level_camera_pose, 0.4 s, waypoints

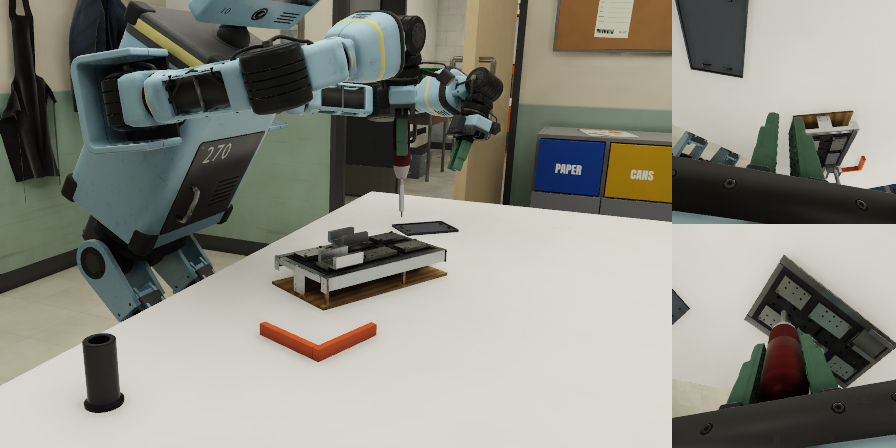R 131 156 1206, 6 99 12, -6 13 -99, 33. L 293 237 1484, -33 90 -27, 37 -14 -92, 12. Base. Camera 422, 0 25 97, 100 -2 0
R533539551506599512494513401033 L573559621467590473537486408012 B500500500

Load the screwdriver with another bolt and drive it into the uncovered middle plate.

R526549546500600500494500400000 L568563625477595478510480403012 B500501500
